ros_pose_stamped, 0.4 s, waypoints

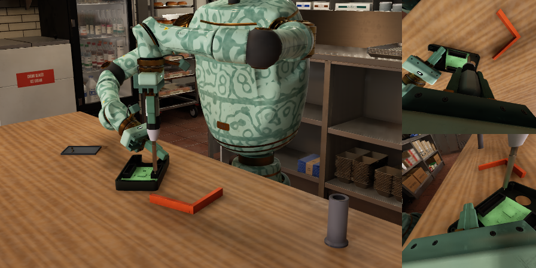R 428 38 806, -24 86 -45, 96 26 0, 0. L 505 112 948, 1 0 -100, 71 70 0, 33. Base. Camera 1209 1150 1266, -61 -74 -28, -76 64 -2
right_pose: {position: {x: 0.4275, y: 0.0377, z: 0.8063}, orientation: {x: -0.516, y: -0.677, z: -0.318, w: 0.418}}
right_gripper: {position: 0.0000}
left_pose: {position: {x: 0.5054, y: 0.1121, z: 0.9477}, orientation: {x: 0.384, y: 0.923, z: 0.001, w: 0.004}}
left_gripper: {position: 0.0334}
base: {forward: 0.0000, left: 0.0000, turn_left: 0.000}

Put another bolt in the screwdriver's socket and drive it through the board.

right_pose: {position: {x: 0.4266, y: 0.0361, z: 0.8003}, orientation: {x: -0.517, y: -0.676, z: -0.319, w: 0.417}}
left_pose: {position: {x: 0.5045, y: 0.1108, z: 0.9349}, orientation: {x: 0.380, y: 0.925, z: 0.001, w: 0.003}}
left_gripper: {position: 0.0234}
base: {forward: -0.0001, left: -0.0001, turn_left: 0.000}
